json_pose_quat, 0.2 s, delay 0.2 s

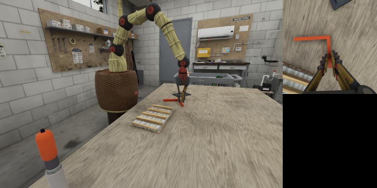R 596 0 800, 0 0 -100, 92 39 0, 12. Base. Camera 716 -967 1141, -41 86 -29, 91 42 -3
{"arm": {"position": [0.596, 0.000, 0.800], "rotation": [0.002, -0.553, -0.833, 0.000], "gripper": 0.012}, "base": [0.000, 0.000, 0.000]}

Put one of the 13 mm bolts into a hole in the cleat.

{"arm": {"position": [0.598, -0.005, 0.811], "rotation": [0.125, -0.542, -0.827, -0.082]}}
